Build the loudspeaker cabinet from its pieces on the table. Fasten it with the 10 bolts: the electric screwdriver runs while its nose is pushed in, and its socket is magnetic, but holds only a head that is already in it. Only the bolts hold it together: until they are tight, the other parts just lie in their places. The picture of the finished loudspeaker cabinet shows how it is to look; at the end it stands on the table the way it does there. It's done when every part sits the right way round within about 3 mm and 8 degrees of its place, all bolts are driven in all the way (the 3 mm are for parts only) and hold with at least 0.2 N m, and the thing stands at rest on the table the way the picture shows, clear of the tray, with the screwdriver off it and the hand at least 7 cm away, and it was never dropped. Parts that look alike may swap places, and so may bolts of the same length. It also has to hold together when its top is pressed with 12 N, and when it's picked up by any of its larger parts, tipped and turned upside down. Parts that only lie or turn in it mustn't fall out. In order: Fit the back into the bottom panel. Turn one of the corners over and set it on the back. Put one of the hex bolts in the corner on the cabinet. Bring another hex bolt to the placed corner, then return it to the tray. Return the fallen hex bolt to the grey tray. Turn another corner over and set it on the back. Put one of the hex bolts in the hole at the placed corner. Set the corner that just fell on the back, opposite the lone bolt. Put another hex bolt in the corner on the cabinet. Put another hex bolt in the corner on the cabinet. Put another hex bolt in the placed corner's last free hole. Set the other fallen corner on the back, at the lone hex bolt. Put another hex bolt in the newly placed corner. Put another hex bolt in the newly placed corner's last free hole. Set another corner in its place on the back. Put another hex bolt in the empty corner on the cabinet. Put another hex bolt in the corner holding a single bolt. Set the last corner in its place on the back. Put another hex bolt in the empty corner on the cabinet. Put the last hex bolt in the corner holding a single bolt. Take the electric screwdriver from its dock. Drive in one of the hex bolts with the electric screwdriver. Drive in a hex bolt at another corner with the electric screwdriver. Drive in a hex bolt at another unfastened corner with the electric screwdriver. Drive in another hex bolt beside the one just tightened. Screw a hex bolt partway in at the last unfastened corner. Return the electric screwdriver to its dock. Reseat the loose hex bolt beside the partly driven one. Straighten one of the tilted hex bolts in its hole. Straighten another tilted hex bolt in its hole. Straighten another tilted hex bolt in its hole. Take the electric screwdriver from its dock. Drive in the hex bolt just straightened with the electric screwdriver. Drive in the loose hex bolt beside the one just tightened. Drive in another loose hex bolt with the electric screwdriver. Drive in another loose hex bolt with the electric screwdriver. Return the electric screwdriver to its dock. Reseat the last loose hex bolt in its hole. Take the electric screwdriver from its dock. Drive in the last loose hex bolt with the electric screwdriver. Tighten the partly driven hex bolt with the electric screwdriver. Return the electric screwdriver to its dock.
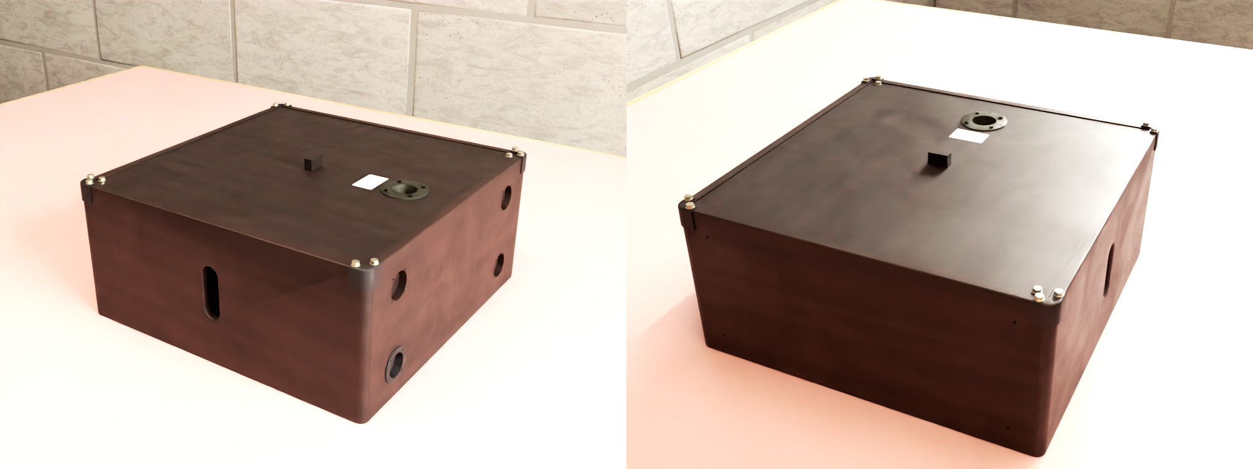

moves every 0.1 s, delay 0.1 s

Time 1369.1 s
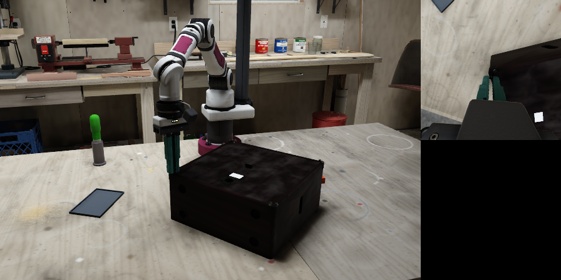C520 R473601470502600495581502558006

hold
hold
hold
hold
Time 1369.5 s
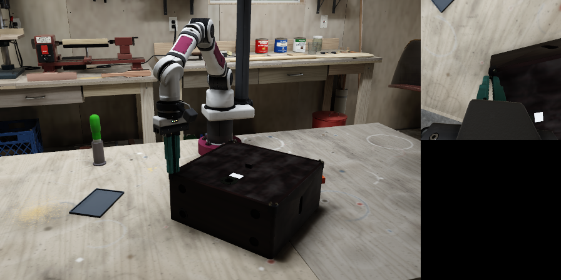C520 R473601470502600495581502558006

hold
hold
hold
hold
hold
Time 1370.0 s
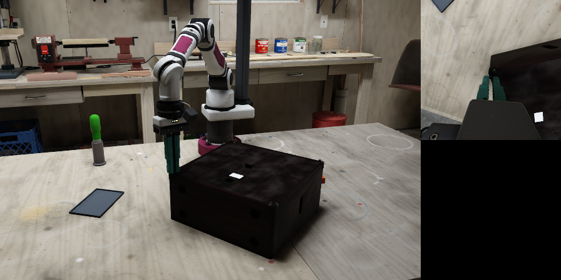C520 R473601470502600495581502558006

hold
hold
hold
hold
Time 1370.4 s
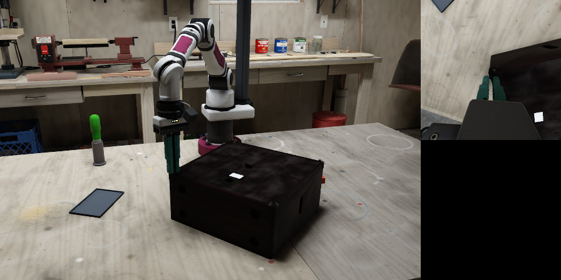C520 R473601470502600495581502558006

hold
hold
hold
hold
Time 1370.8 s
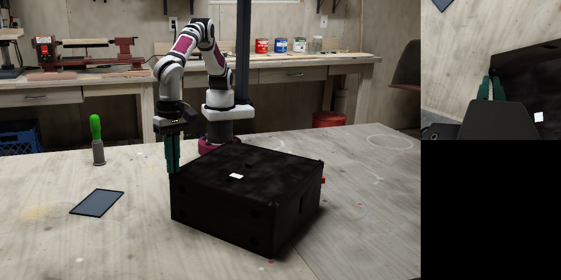C520 R473601470502600495581502558006

hold
hold
hold
hold
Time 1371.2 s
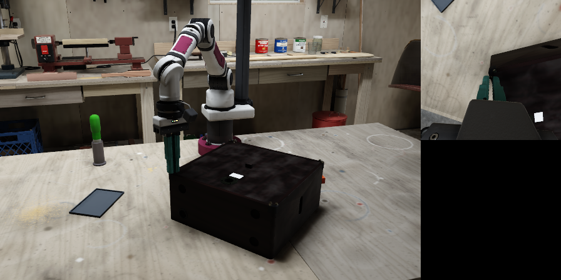C520 R473601470502600495581502558006

hold
hold
hold
hold
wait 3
